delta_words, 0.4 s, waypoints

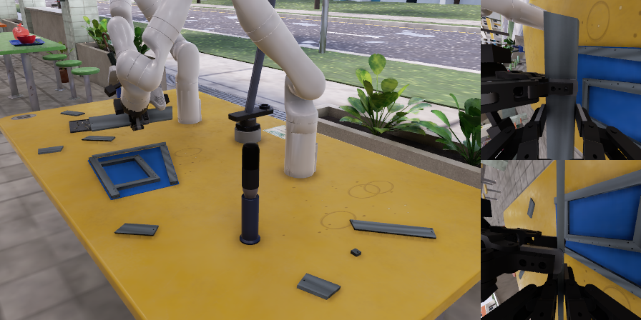R -295 369 1214, 31 74 -60, -34 67 66, 5. L -322 360 1180, -30 58 76, 28 81 -51, 43. Camera 536, 0 39 92, 100 0 0

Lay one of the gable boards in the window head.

R near 1 open 15 L right 0 tipaway 0 close 9
